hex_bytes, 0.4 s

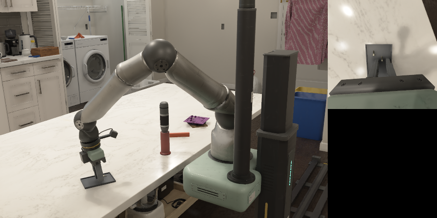R -253 581 1151, 12 99 7, 50 0 -87, 20. Base. Camera 604, -1 28 96, 100 3 0

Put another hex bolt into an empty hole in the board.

7F27FE8717FC800816D1C800800800
